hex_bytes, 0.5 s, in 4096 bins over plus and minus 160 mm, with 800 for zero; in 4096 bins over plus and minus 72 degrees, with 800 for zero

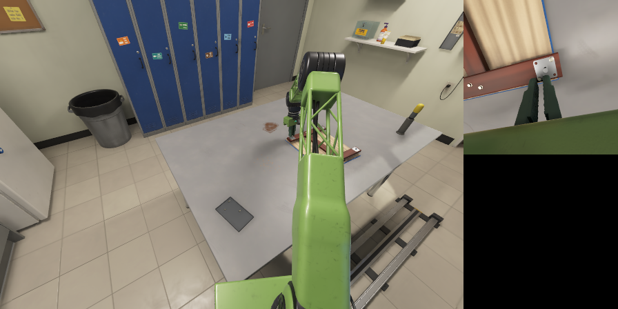R 388 720 975, 9 98 -18, -89 0 -45, 11. Base. Head -5 42. Camera 748, 0 67 74, 100 0 0

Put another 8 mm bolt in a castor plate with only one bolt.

8428036DB800800800E4D800800800800800
